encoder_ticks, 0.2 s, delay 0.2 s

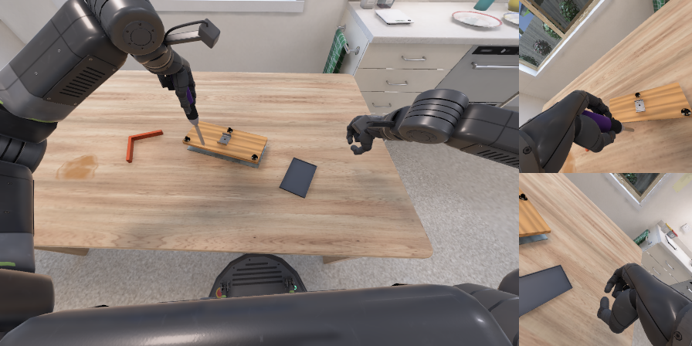R joints 112 77 -110 129 59 -65 61, 434 -303 160, -1 1 -100, 100 0 -1, 1, tips 17 35 106, 18 59 107, 6 43 74, -10 40 66, -21 39 60. L joints 90 37 -62 108 61 -105 62, 506 146 277, -7 6 -100, -100 -6 7, 23, tips 15 -26 124, 23 -63 125, 6 -64 125, -10 -43 56, -22 -42 51. Torso joints 245. Base. Head -3 53. Camera 109 -12 559, 53 -3 -85, -6 -100 0
3322,2920,800,3521,2724,1314,2741,1,17,35,106,18,59,107,6,43,74,-10,40,66,-21,39,60,3074,2464,1346,3282,2737,848,2751,23,15,-26,124,23,-63,125,6,-64,125,-10,-43,56,-22,-42,51,245,0,0,2048,2009,2649

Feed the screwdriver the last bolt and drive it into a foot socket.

3322,2918,800,3521,2723,1313,2742,1,18,35,106,18,59,107,6,43,73,-10,40,65,-21,39,60,3074,2465,1347,3281,2738,848,2750,8,17,-51,116,21,-51,120,6,-55,121,-10,-43,56,-21,-41,51,245,3,-11,2043,2009,2649
